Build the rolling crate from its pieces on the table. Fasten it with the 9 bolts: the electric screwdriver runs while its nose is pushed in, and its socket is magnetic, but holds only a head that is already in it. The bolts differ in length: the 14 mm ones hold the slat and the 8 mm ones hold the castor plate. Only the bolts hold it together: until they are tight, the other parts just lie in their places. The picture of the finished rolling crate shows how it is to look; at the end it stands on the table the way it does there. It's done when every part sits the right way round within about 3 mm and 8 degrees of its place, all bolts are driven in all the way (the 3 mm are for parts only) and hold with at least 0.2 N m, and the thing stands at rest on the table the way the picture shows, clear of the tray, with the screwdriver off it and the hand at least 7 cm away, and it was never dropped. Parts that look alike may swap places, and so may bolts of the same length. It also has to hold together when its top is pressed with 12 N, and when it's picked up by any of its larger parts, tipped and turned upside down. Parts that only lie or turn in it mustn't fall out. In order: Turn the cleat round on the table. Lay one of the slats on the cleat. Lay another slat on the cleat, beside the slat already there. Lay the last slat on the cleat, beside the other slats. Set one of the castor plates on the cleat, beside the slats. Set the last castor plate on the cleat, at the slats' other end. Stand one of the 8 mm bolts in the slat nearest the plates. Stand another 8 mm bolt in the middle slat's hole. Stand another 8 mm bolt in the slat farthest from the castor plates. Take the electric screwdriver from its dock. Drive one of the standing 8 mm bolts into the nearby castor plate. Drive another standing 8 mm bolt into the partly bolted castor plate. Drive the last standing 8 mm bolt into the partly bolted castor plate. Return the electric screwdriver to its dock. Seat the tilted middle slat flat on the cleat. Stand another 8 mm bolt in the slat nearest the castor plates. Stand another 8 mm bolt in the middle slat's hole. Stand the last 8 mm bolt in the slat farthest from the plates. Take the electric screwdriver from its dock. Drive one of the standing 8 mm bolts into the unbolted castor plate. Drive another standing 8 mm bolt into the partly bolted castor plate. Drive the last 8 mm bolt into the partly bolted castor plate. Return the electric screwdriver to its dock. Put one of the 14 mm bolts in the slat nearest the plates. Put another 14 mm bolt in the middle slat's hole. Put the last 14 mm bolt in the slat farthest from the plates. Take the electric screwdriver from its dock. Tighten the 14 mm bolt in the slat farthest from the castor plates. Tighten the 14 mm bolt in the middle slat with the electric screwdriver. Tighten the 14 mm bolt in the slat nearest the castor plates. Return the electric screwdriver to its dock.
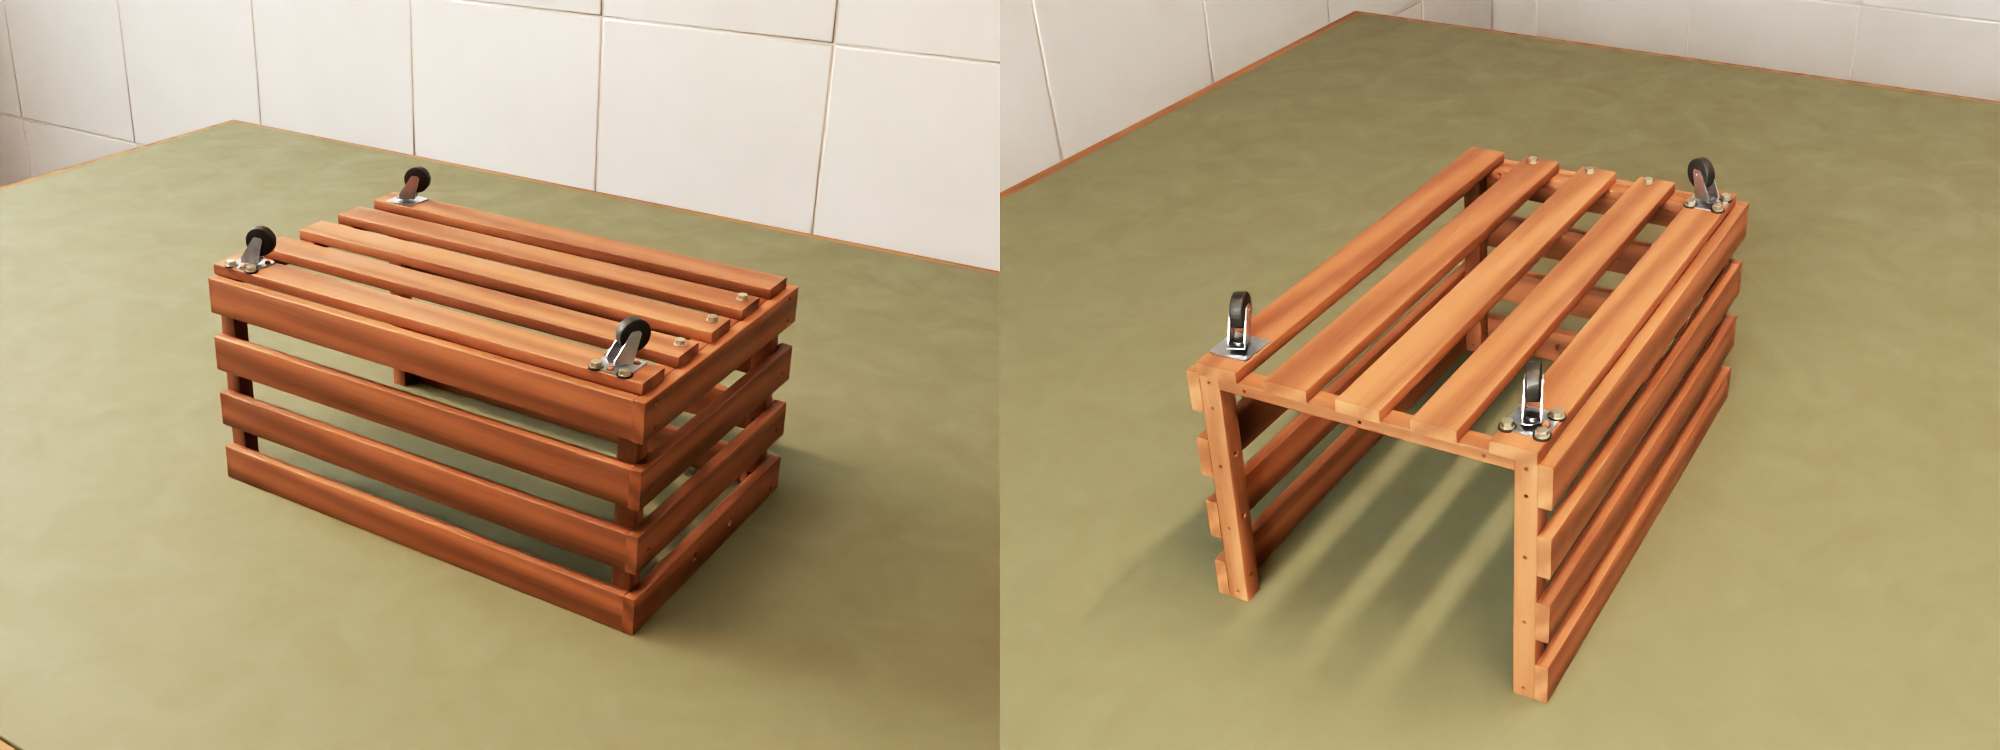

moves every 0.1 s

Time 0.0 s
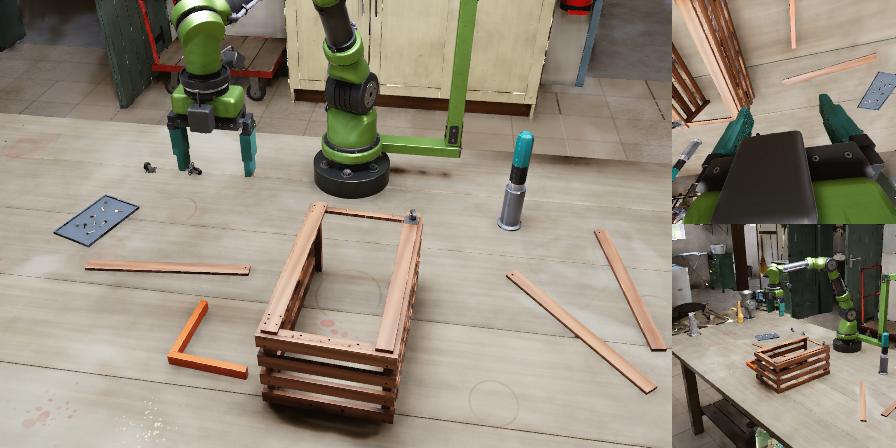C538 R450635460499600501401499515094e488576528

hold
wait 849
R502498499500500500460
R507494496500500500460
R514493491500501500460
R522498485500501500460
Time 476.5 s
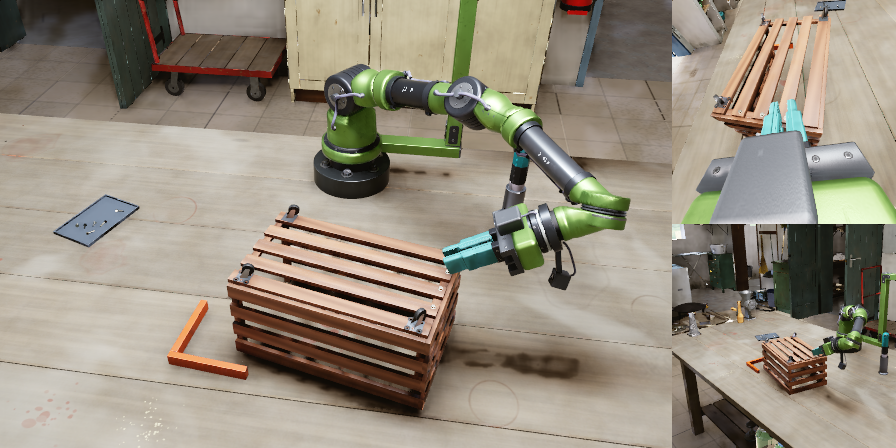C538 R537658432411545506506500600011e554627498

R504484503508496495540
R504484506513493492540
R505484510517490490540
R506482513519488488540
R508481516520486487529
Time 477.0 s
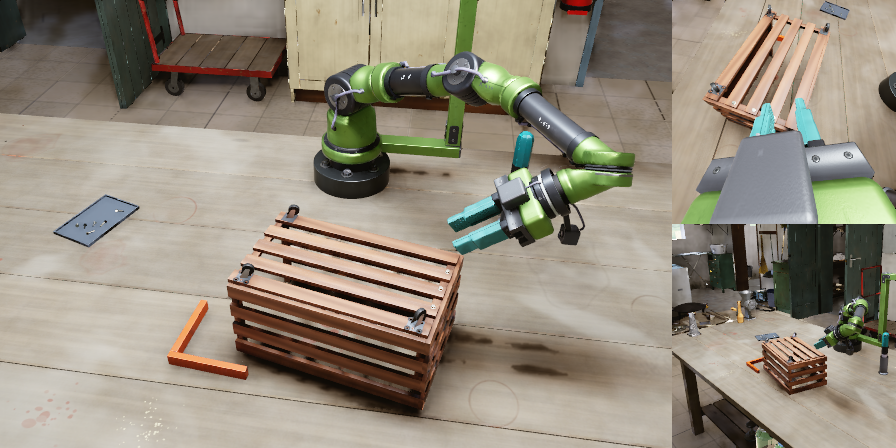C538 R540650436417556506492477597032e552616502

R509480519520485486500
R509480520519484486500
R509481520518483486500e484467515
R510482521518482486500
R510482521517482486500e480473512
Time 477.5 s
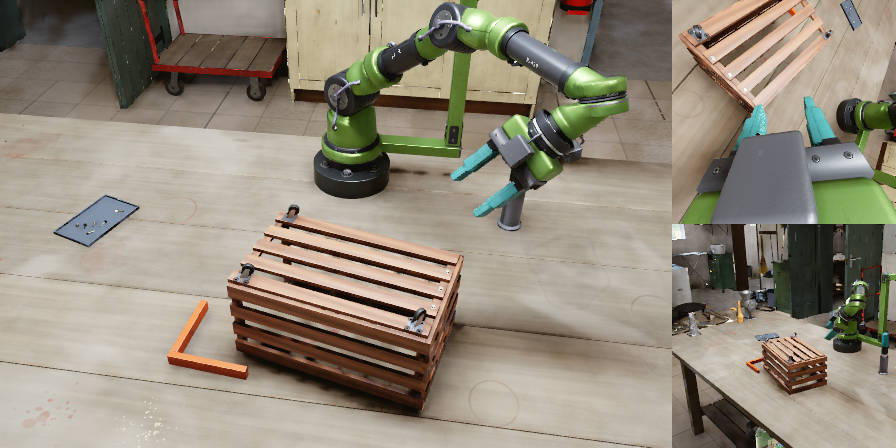C538 R545638447434575507451450571054e546598512

R512482522516481486500
R511481521515480486500
R511482522514479486500
R510484523513479486500
R511485523512478486500
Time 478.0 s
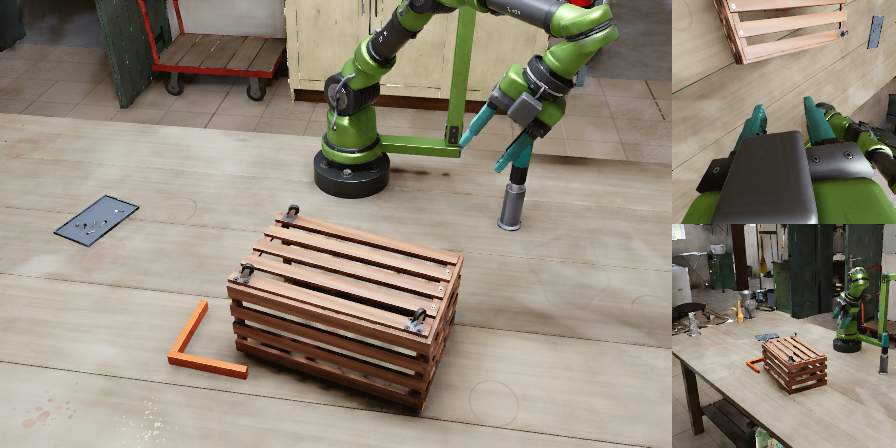C538 R551628460453588508417453529054e536585520

R511485523511478486500
R511486523510478486500
R511488523509477485500
R511489522508476485500
R512490522507476486500
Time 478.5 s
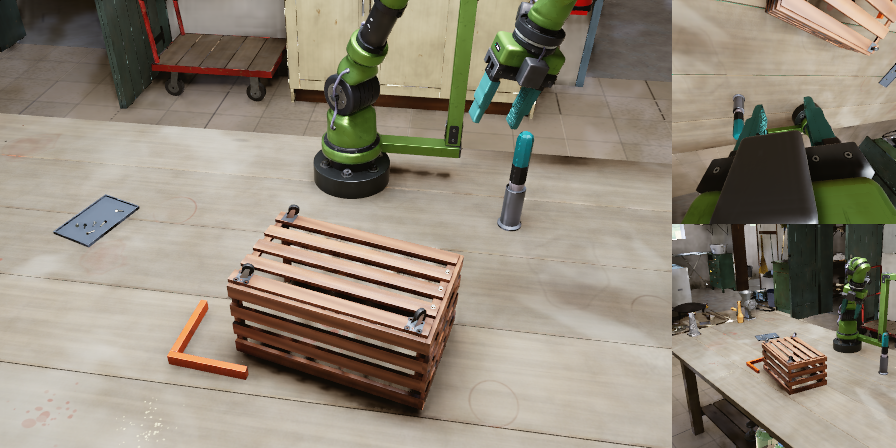C538 R557621473475596509405477480054e526577529

R512492522505476486500
R511494523504476485500
R512494523503476485500
R512496522502475486500
R511498522501475486500
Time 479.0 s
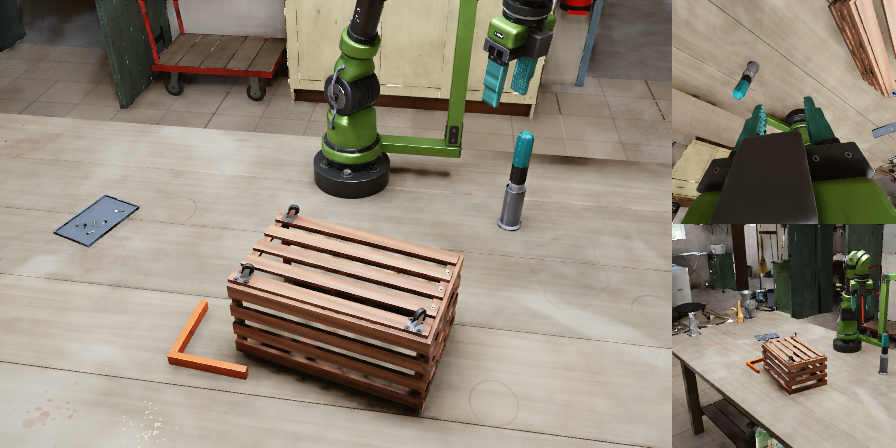C538 R563617485497599510423504437054e516572539

R512500521500476485500
R512502521498476485500
R511506521497475486500
R510509520496475486500
R510513520495476485500
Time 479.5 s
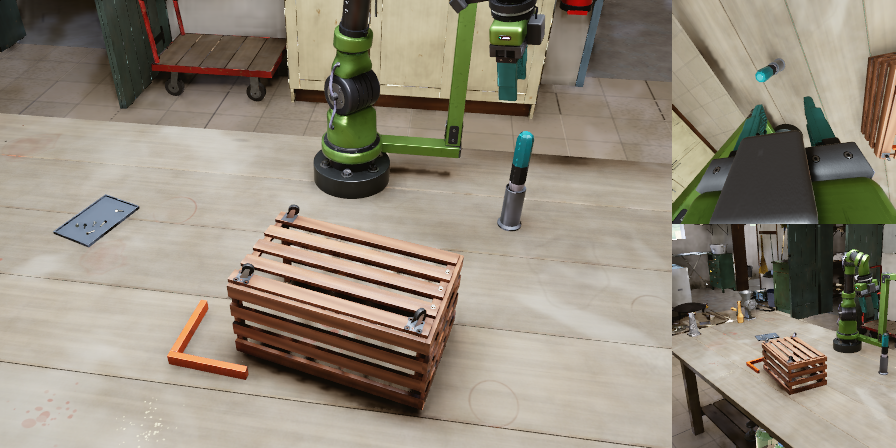C538 R570620497520597511465517408054e507570550

R509518519494477485500
R509525517492477485500
R508533515491477485500
R507541513491478486500
R506547511491481488500
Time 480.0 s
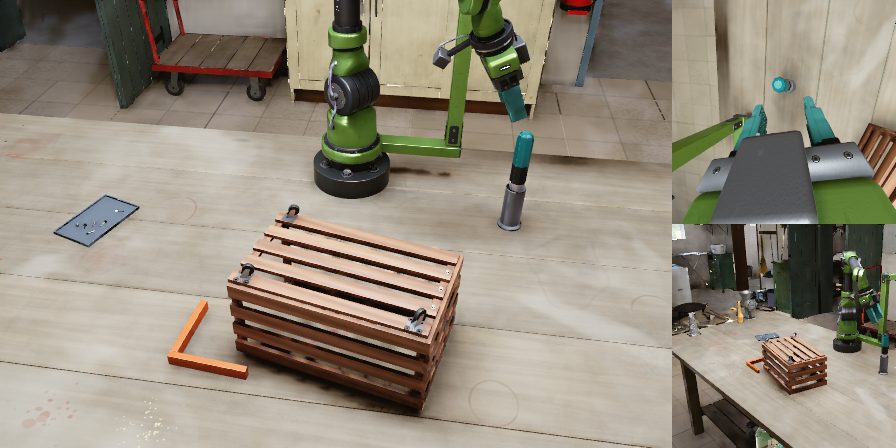C538 R574636507542590512513507401054e500570558

R504548507493488492500
R503544504496494495500
R505535503
R508526502
R508518502
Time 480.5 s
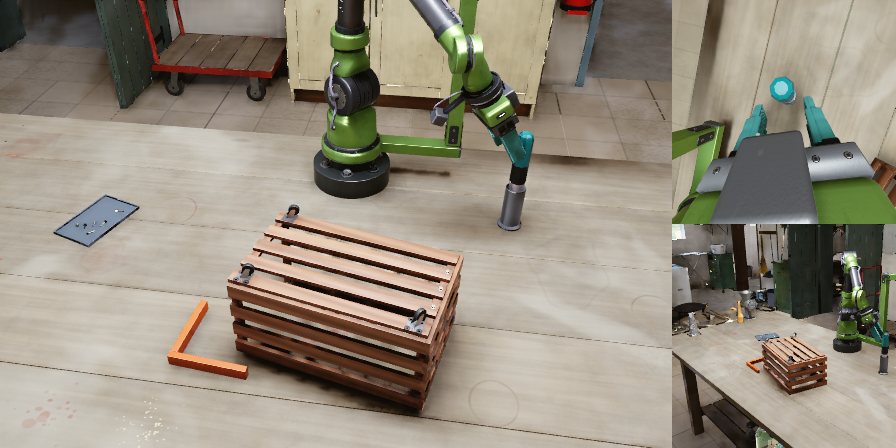C538 R577658510548587512526499404054e504570553

R506511501
R503505500
hold
hold
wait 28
R502503501
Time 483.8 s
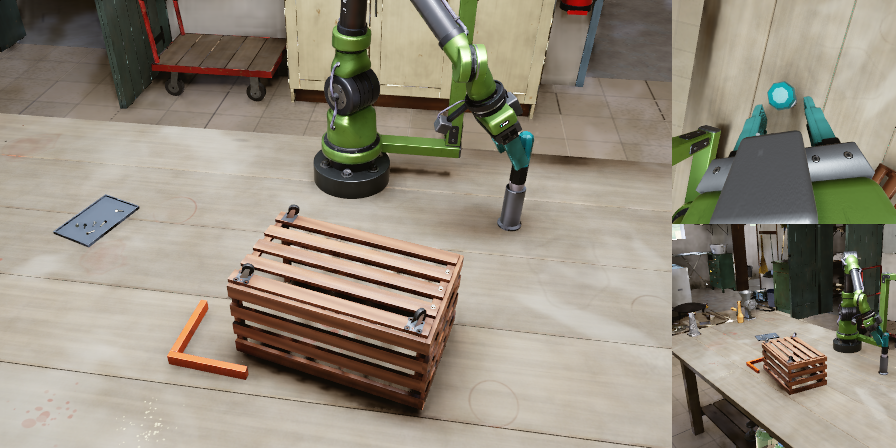C538 R579661510548587512526499403054e506570551

R505507501
R507511501
R508513501
R507513501
R506511501
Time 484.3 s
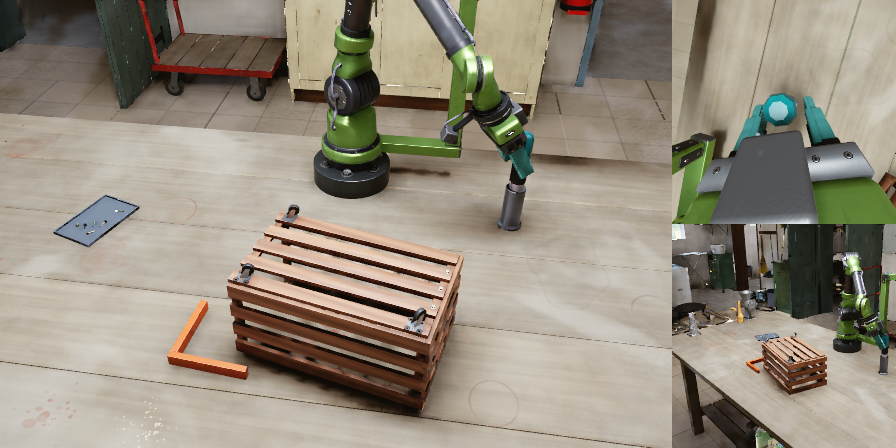C538 R583667511548587512526499403054e510570547

R505507501
R503505501
hold
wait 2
R500500500500500500460
R500500500500500500460
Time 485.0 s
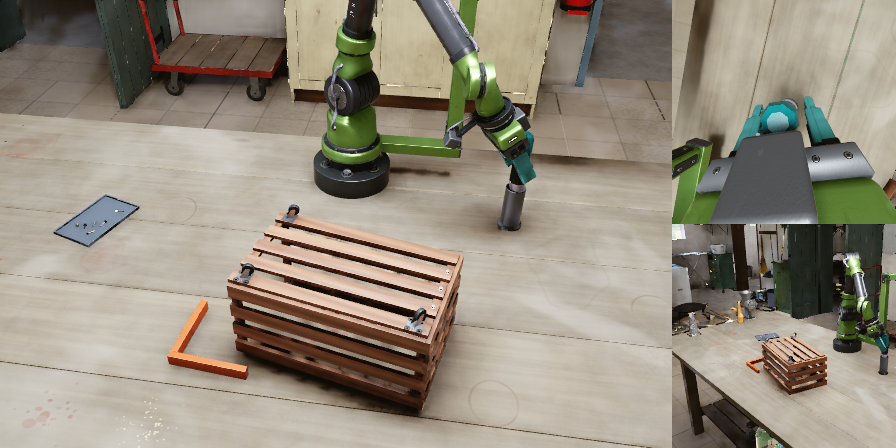C538 R584669511548587512526499404054e512571545

R500500500500500500460
hold
R500500500500500500460
R500500501500500500490
R500500501500500500490
R500500501500500500490
hold
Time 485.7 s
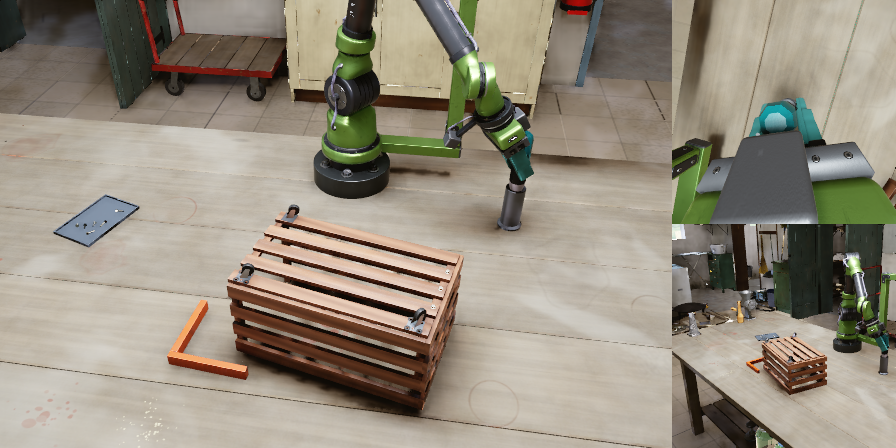C538 R584669511549587512526498403034e512571546

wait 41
R500499500
R500494500
R501486500
R500479499
R500475500500500501500
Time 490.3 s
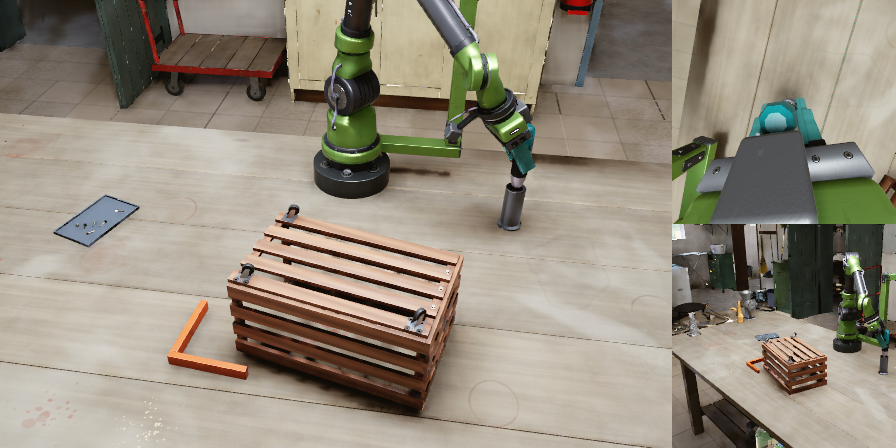C538 R584664511548587512526499404034e510570548

R500470500
R501467501
R500467500
R500469500501501500500
R499473498501502500500
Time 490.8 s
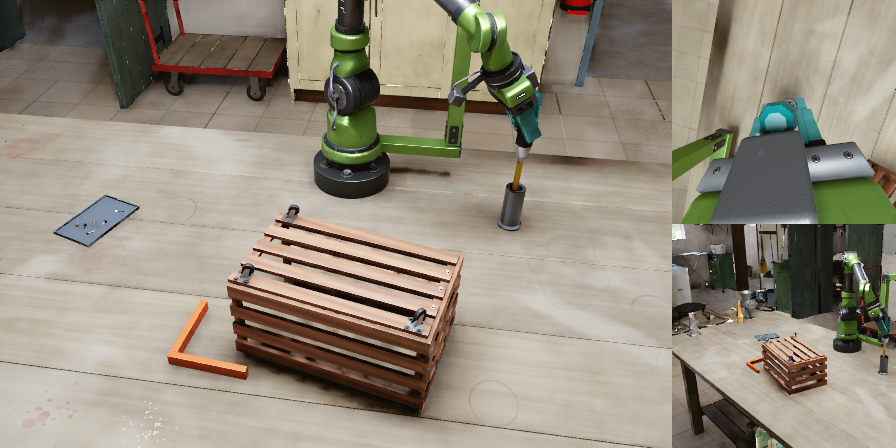C538 R584649511547587512526499403034e504570554

R497477494500504501500
R493478487500507501500
R489477479500511502500
R485478470501514503500
R481480464501516503500
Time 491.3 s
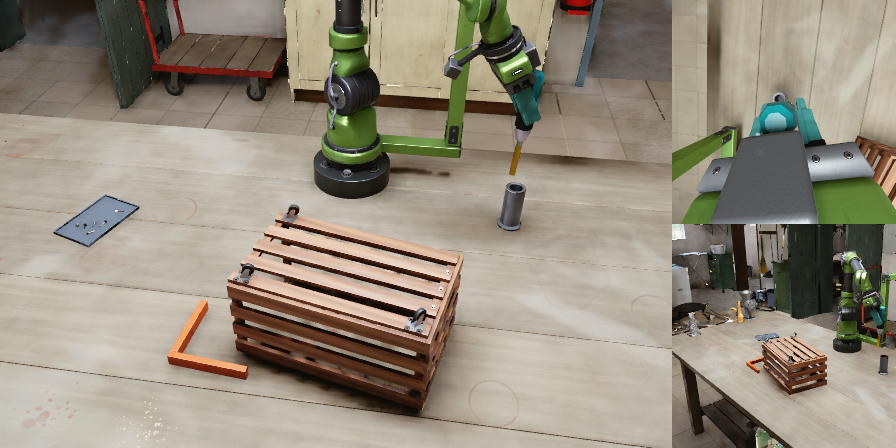C538 R580636504546589505511500401034e502570556

R478483461500517503500
R476485459499517502500
R475487458500517502500
R474489457500516501500
R474491457499516501500
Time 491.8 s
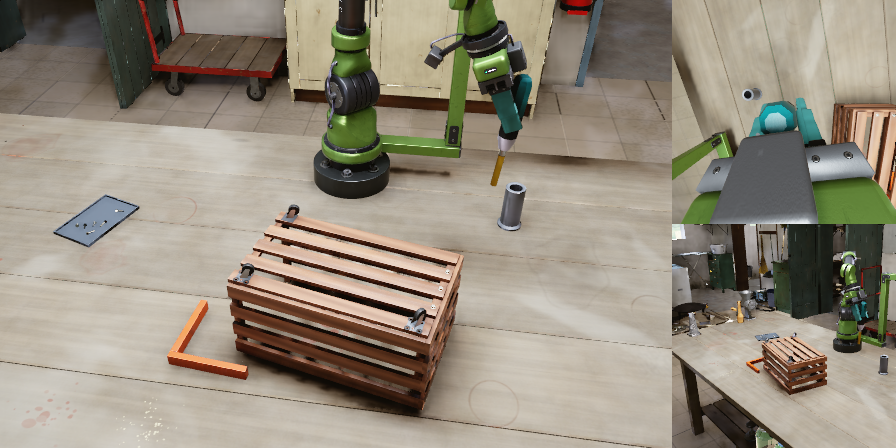C538 R566627478540591490476500403034e504570551

R474492457499517500500
R475493457499517500500
R476495457498517500500
R475496457498517499500
R474496458498517498500
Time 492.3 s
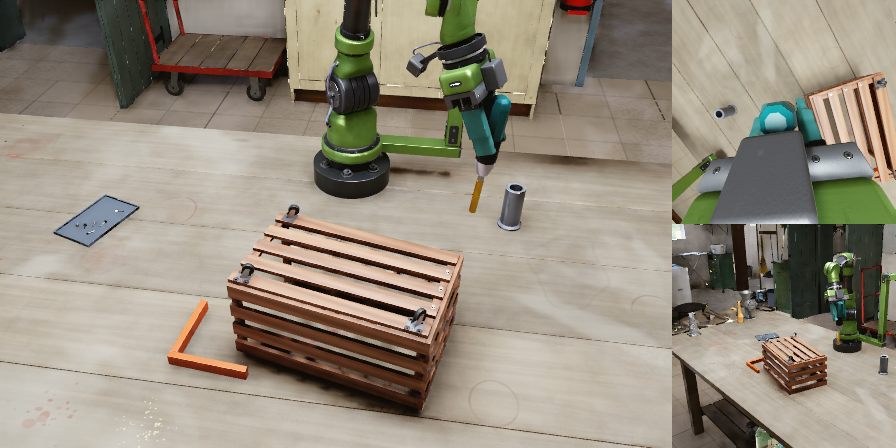C538 R552624454535590476446499416034e508571542

R475498459498516497500
R477500461498516497500
R480503466498515497500
R485505473497514498500
R490507481498511498500
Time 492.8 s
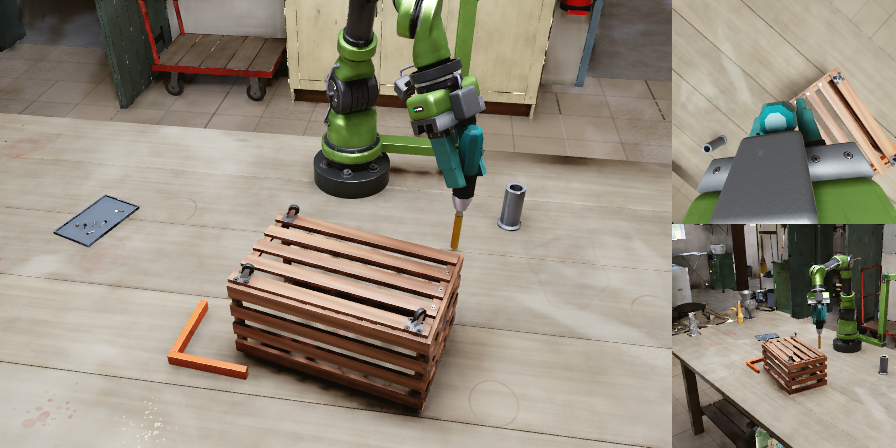C538 R541625434531588463423500436034e511573532

R494509488499507498500
R496509494499504499500
R499507499
R500503501
hold
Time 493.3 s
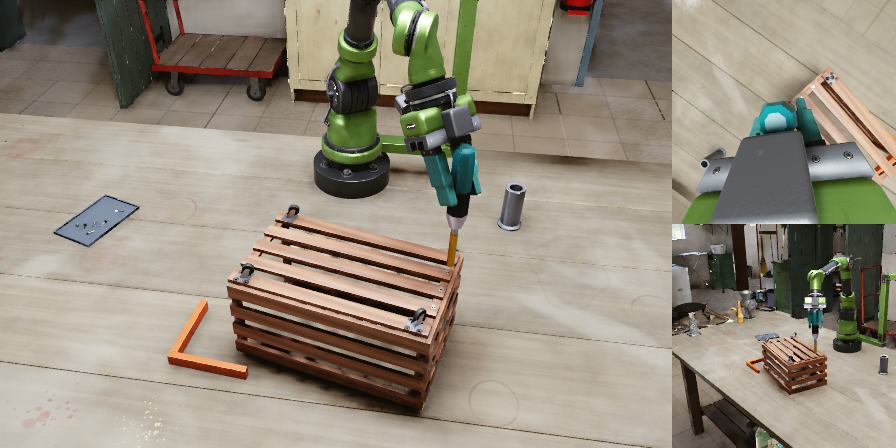C538 R539629431529587460419500441034e511574531

hold
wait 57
R499501499
R498504499
R497505500
R499504500
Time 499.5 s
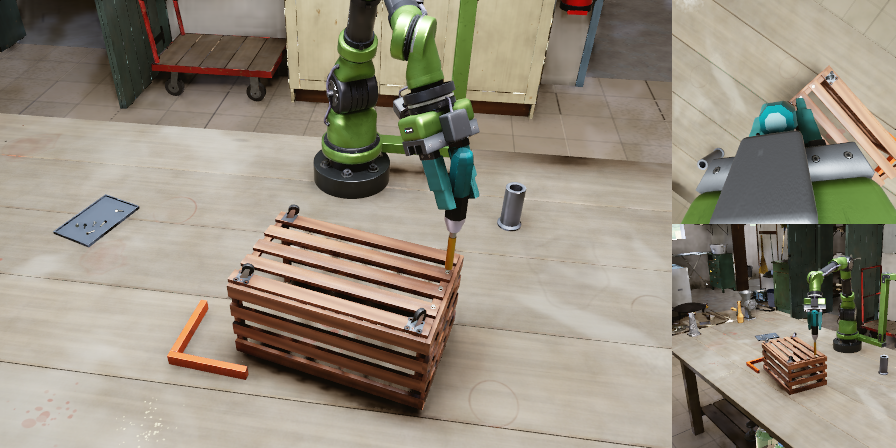C538 R538631431529587460419500441034e511574530

R500503500
R500503500
R500502500
R500502500
R500504501
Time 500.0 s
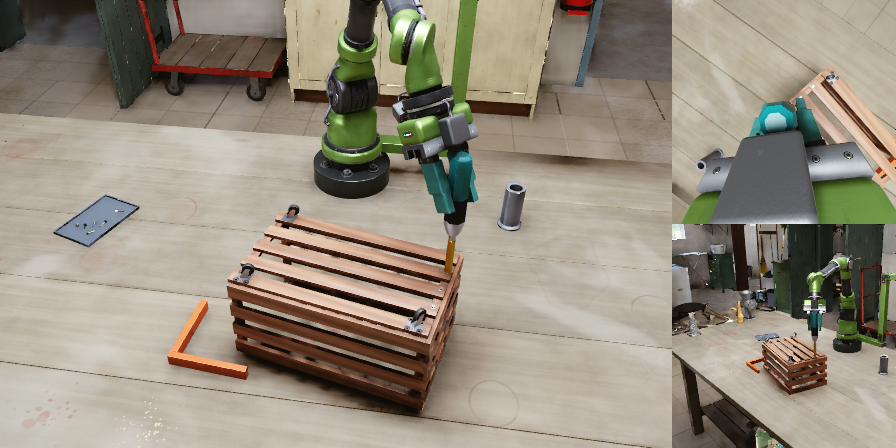C538 R538632430530587460419500441034e511574530

R500505501
R500505501
R500505501
R500505501
hold
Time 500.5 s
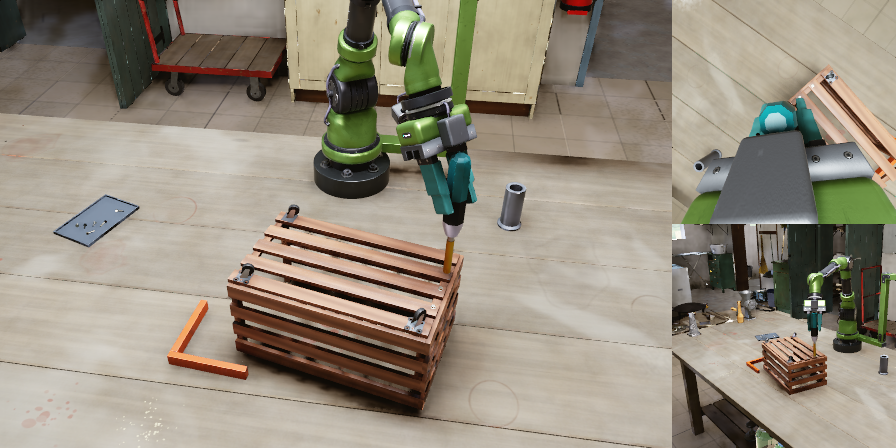C538 R538633431529586459419500441034e511574531

hold
hold
hold
hold
hold
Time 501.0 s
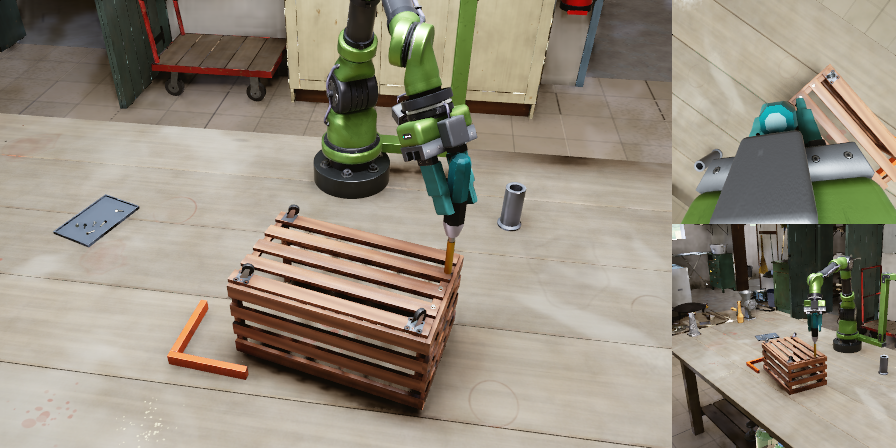C538 R538633431530586459419500441034e511574531

hold
hold
hold
hold
hold
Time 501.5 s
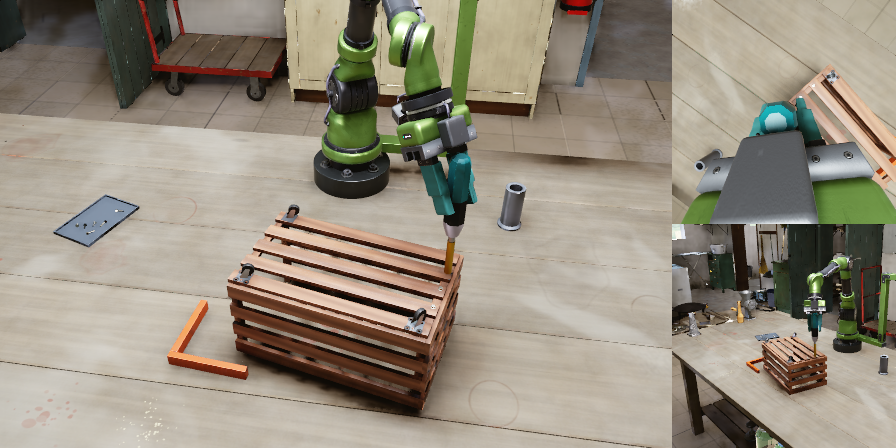C538 R538633431530586459419500441034e511574531

hold
hold
hold
hold
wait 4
R500502500
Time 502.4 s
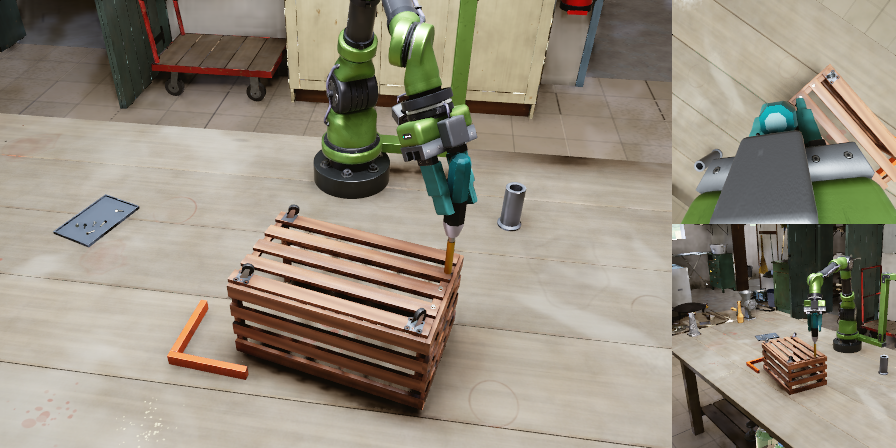C538 R538633431530586459419500441034e511574531

R500499500
R500496500
R501492500
R501489500
R500489500
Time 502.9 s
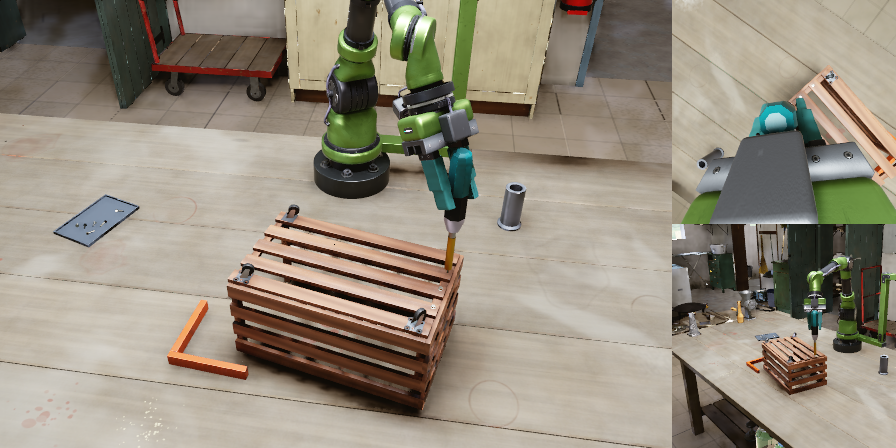C538 R539630431529587460419500441034e511574531

R499488498499501500500
R496486494500503500500
R492484488500505500500
R485486480500508500500
R479489471500511500500
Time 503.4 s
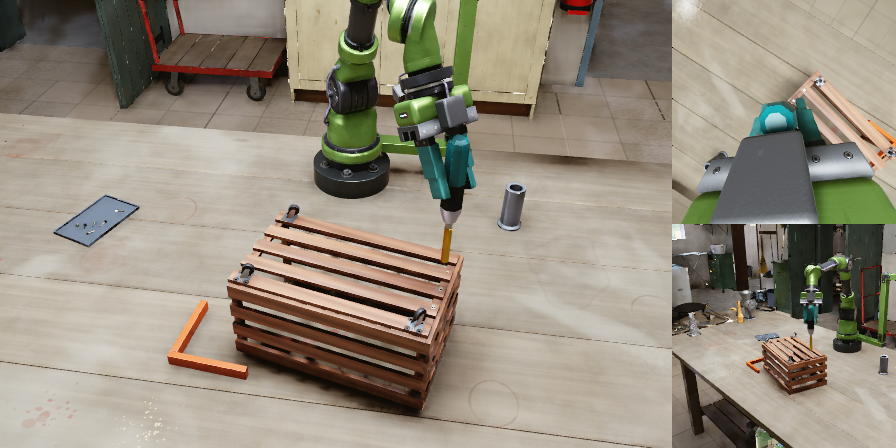C538 R535623425526587458415500448034e512575527

R475493464500513500500
R474497463500513500500
R477503467499513499500
R484509476499511499500
R492516488e505506491
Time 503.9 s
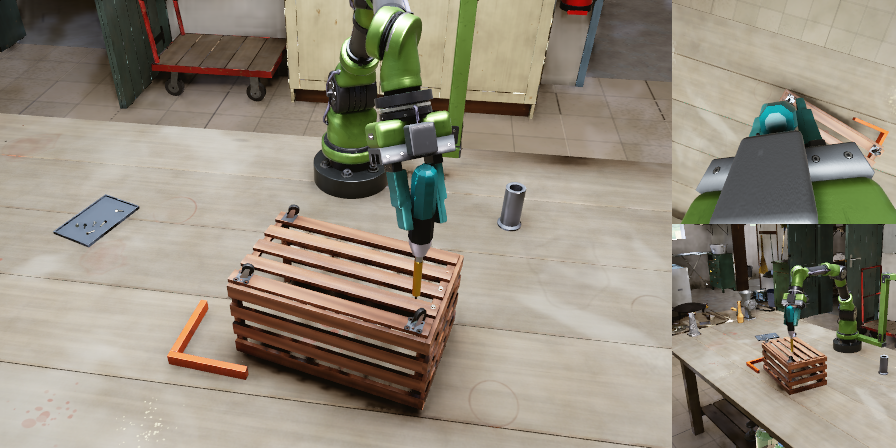C538 R523624407516587453405501470034e513583511

R499517496
R501512499
R500506500
hold
hold
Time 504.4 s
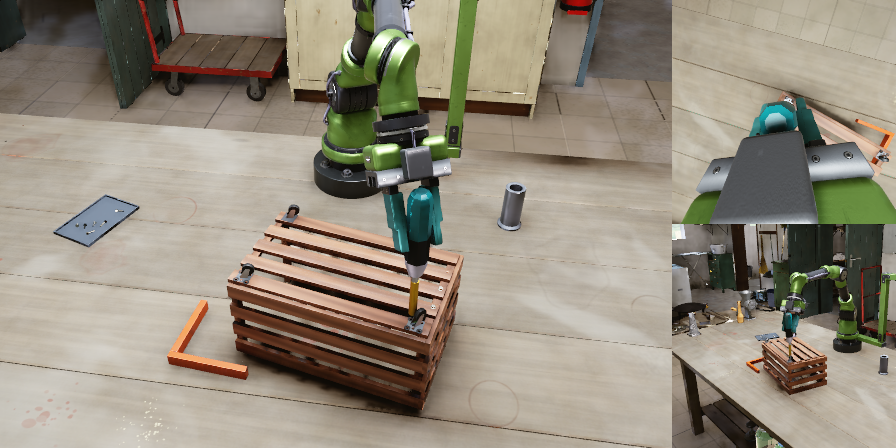C538 R522630406515587453404501470034e514584511

hold
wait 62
R499500499
hold
R499500500
R499501500
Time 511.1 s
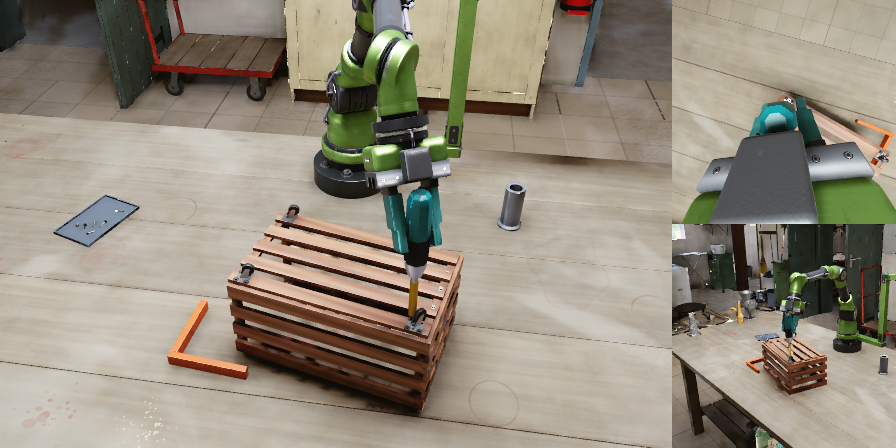C538 R522630406515587453404501470034e514584511

hold
R500501500
R500501500
R500501500
hold
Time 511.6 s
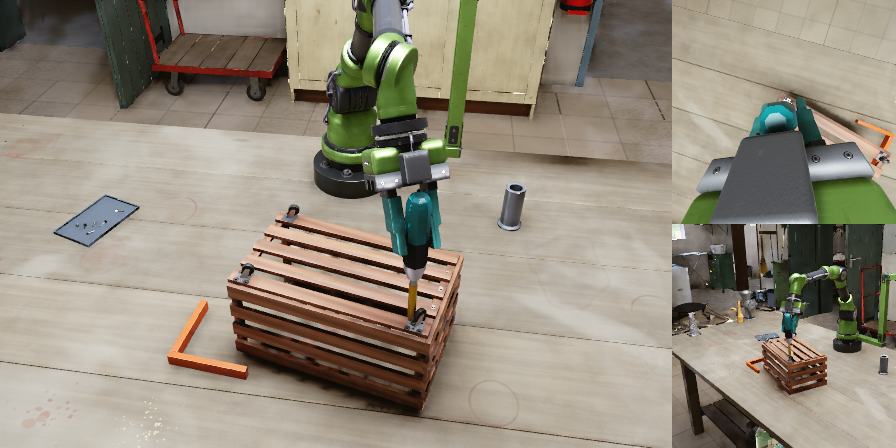C538 R522631406515587453404501470034e514584511

hold
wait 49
R500500501
R500502501
R501504500
R500505500
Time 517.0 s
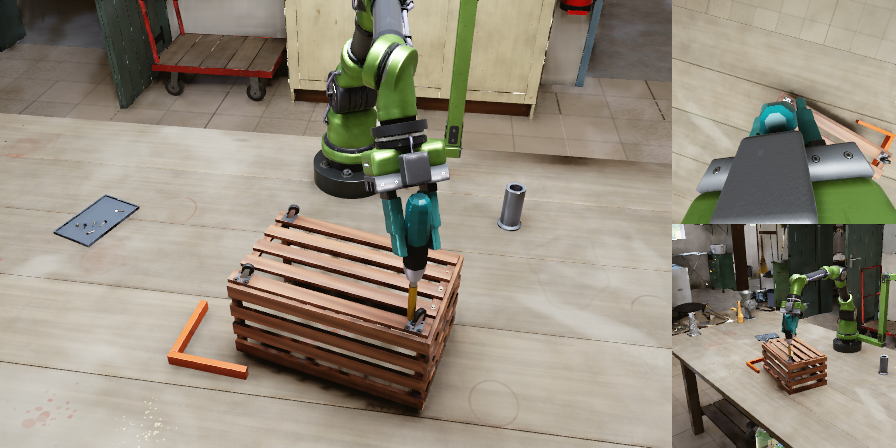C538 R522632406515587453404501470034e514584511

R500506500
hold
R501505500
R501506500
hold
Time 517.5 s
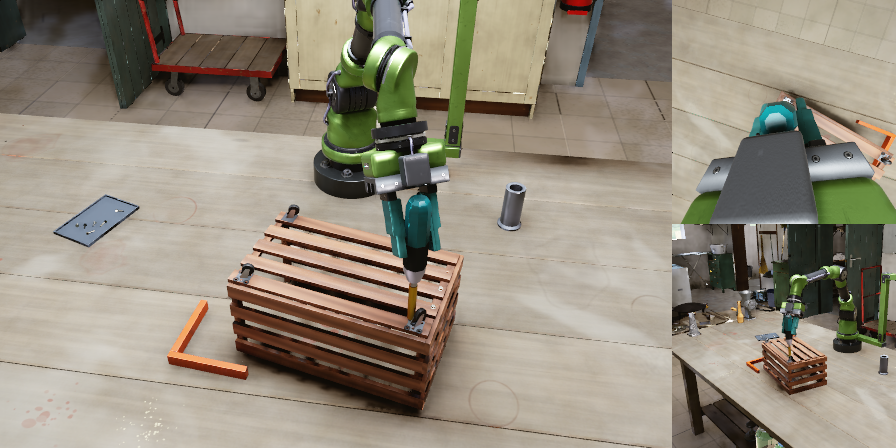C538 R522632406515587452404501470034e514583511

R500506500
hold
R500506499
hold
R501507500
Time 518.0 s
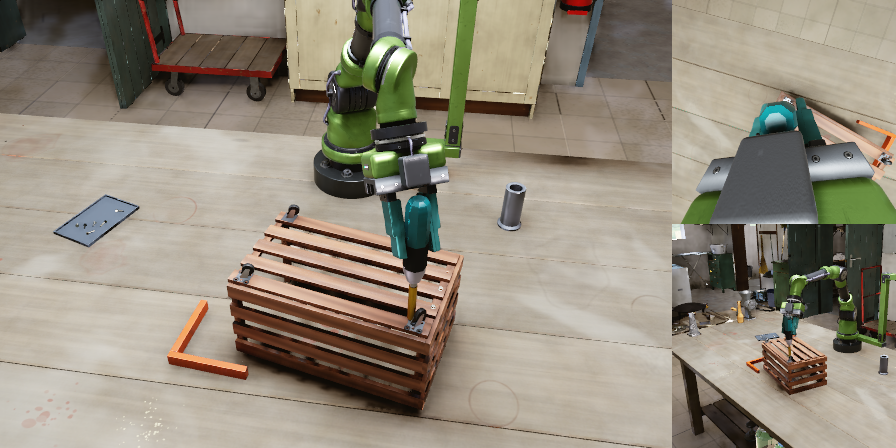C538 R522633406516587453405501470034e514584511

hold
hold
R500507499
hold
hold
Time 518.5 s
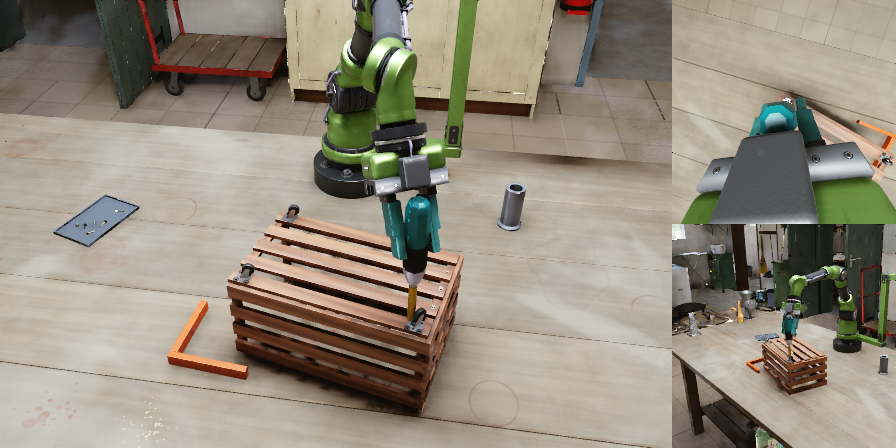C538 R522633406516587453405501470034e514583511

hold
hold
hold
hold
R501507500
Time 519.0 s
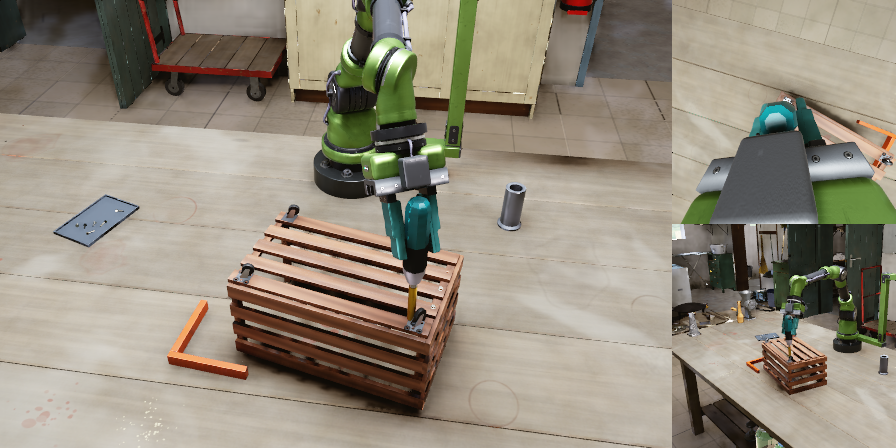C538 R522633406516587453405501470034e514584511

hold
hold
hold
hold
hold
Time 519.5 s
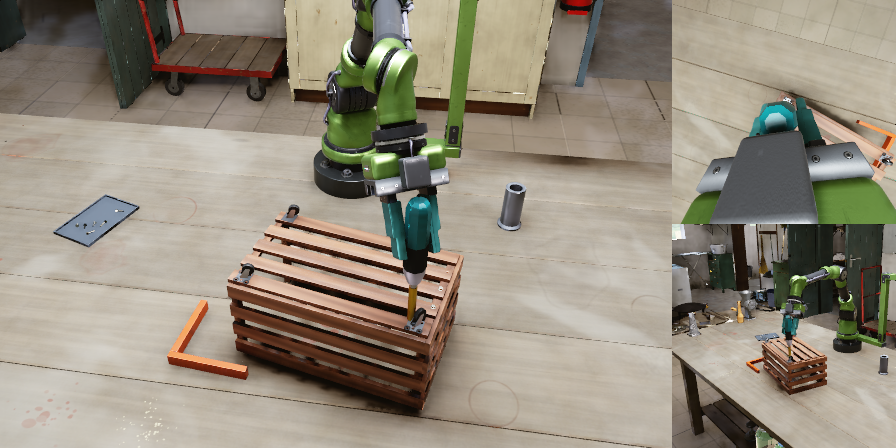C538 R522633406515587452405501470034e514583511

hold
R500507500
hold
hold
hold
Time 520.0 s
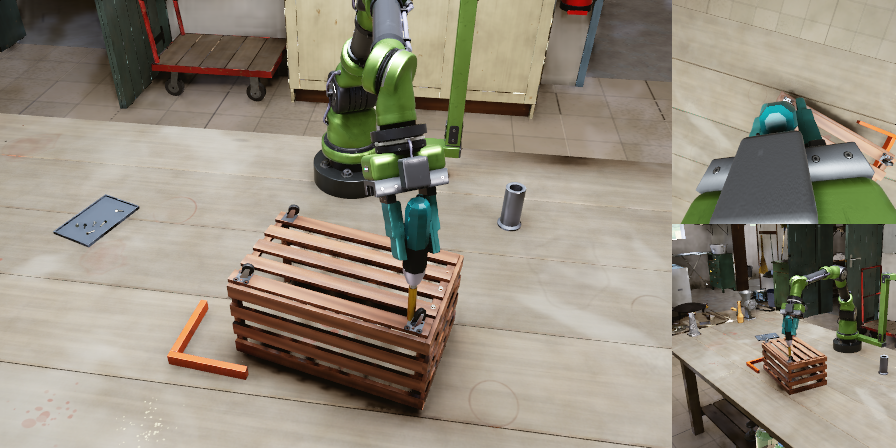C538 R522633406516586452405501470034e514583511

hold
R501507499
hold
R500507500
hold
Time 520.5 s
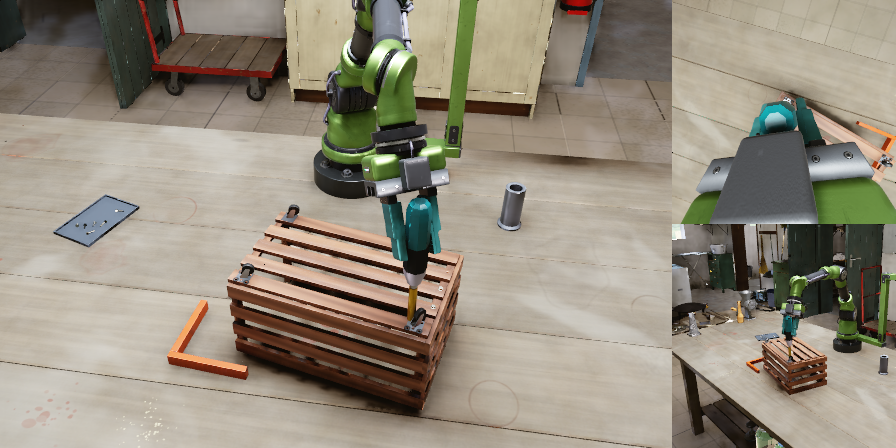C538 R522633406516586452405500469034e514583511

R500507500501502500500
hold
hold
Re479499498
hold
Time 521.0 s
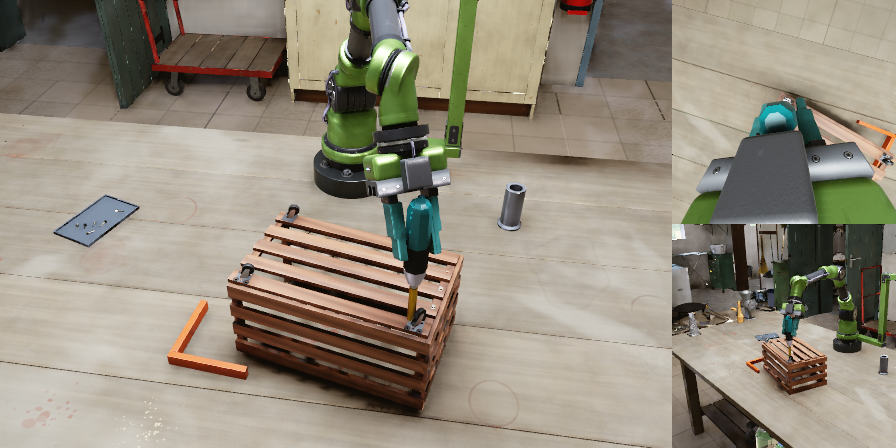C538 R522634406515587452404500471034e511583511

hold
hold
hold
R500505500
R499502500
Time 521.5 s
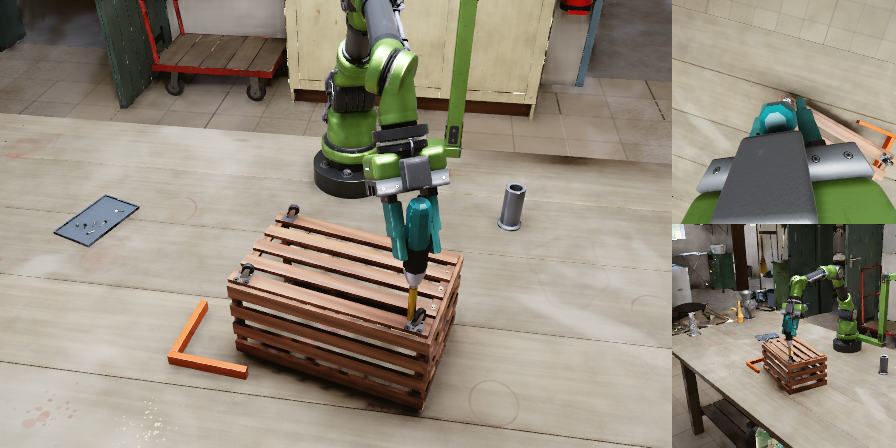C538 R522633406515586452404500471034e509583511

R499500500
R499499500
R497500499501500498500
R491500499501500492500
R486501499501500488500
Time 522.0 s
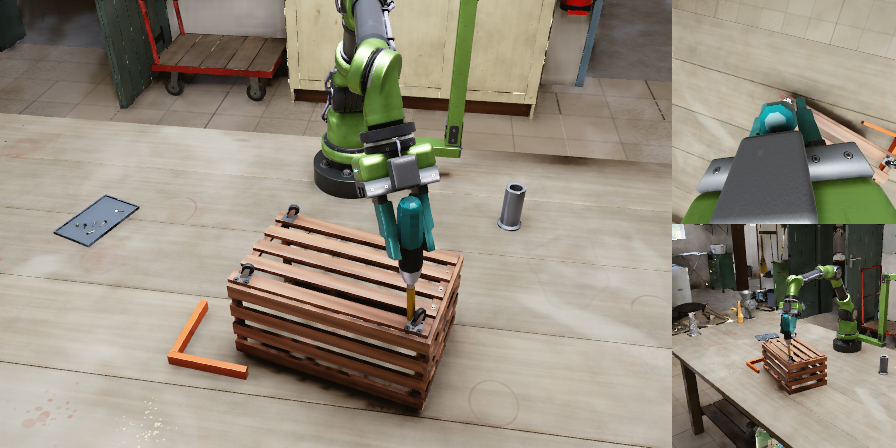C538 R520633406521586453405507470034e507583510

R485503499502500486500
R485504499502500485500
R485505500502500485500
R486505500502500486500
R489505499502500489500
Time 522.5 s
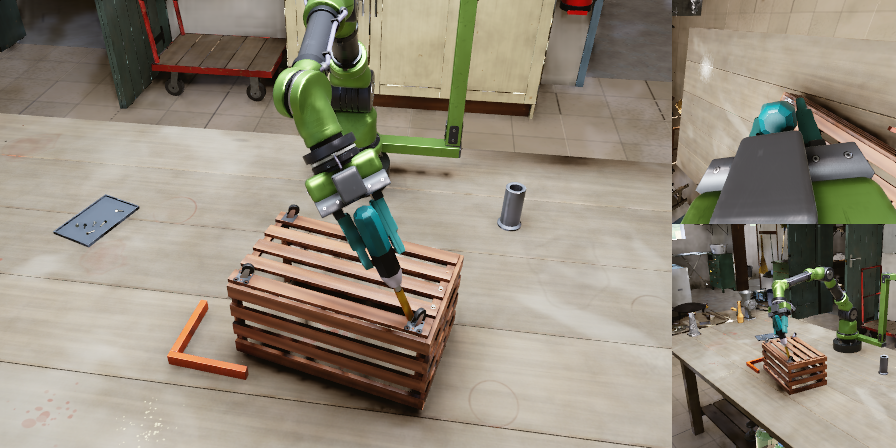C538 R511634405546577455412536471034e496585508

R493502500502500493500
R498499500
R500496500
R500493500
R500493500
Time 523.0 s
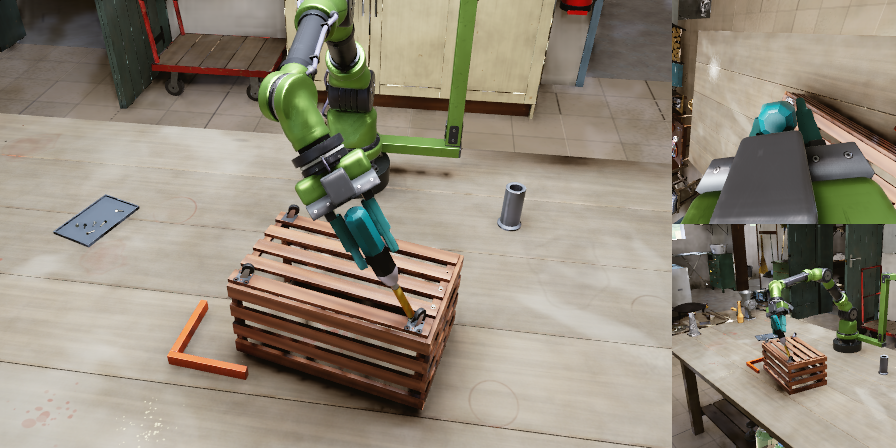C538 R510633405549576457413540472034e494587506

hold
hold
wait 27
R499496500
R498492500
R501488502500500502500
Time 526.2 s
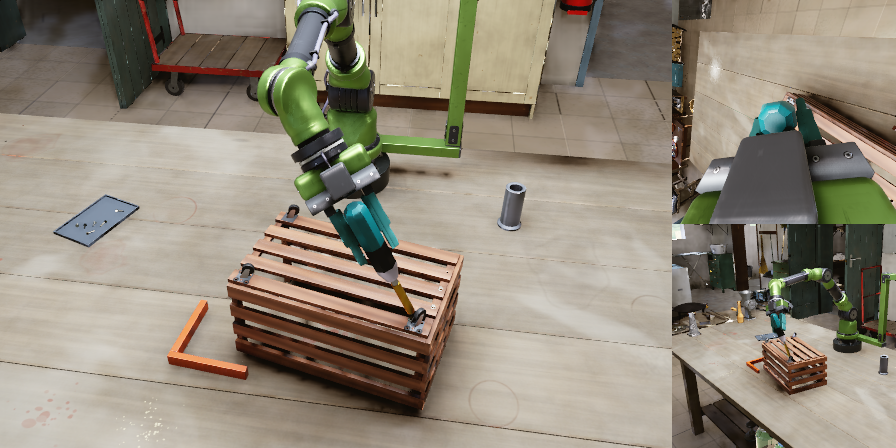C538 R510631405549576457413540471034e494587506

R506486504499499504500
R516486510498498508500
R525487516497497511500
R532491521497497513500
R535496524498496515500
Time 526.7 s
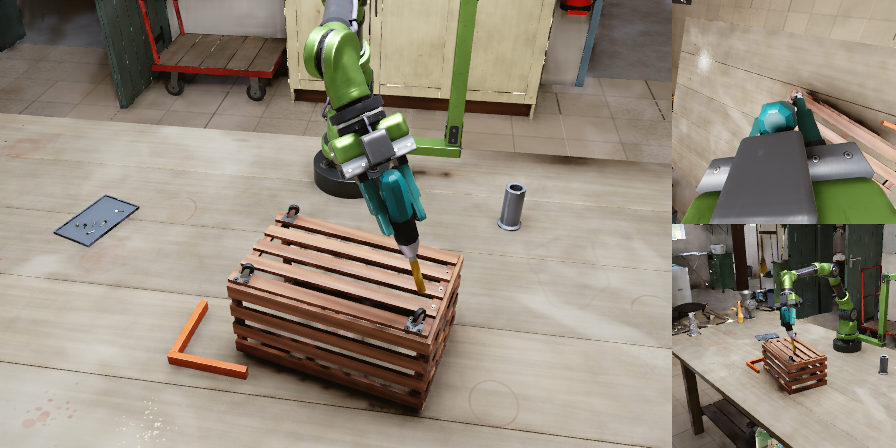C538 R520625411537581455409523467034e501580515

R534500523498496515500
R531502520498496513500
R523506514499497510500
R513509509500498508500
R506509505500499504500
